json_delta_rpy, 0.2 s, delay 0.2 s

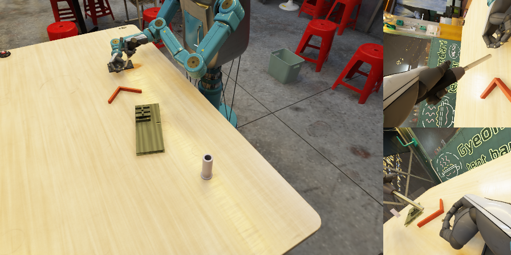R 548 -92 43, -31 91 -29, 95 31 -5, 0, tips 18 39 106, 20 51 108, 6 45 63. L 551 66 193, 57 40 -72, -78 54 -33, 0, tips 67 -96 78, 21 -32 74, 5 -29 64. Base. Camera 839 1181 833, -36 -61 -71, -87 50 1

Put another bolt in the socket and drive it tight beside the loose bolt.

{"right": {"position": {"x": 0.2, "y": 3.3, "z": 1.0}, "rotation": {"roll": 1.0, "pitch": 0.3, "yaw": -0.2}}, "left": {"position": {"x": 1.4, "y": -4.1, "z": -7.7}, "rotation": {"roll": -0.4, "pitch": 0.2, "yaw": 0.1}}}
